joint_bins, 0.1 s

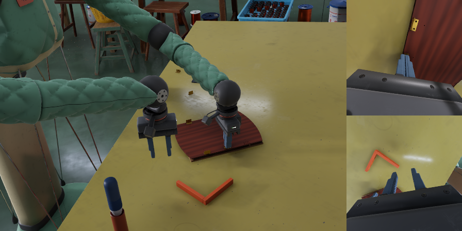R joints 82 56 -107 112 -104 70 -51, 681 -300 932, 1 0 -100, -94 -35 0, 38. L joints 50 12 -65 70 48 -88 82, 838 -51 796, -1 0 -100, -53 85 0, 0. Torso joints 834. Camera 1040 -1172 1655, -28 80 -54, 96 28 -9

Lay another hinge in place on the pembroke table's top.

128 128 128 128 128 128 128 88 128 128 128 128 128 128 128 0 128
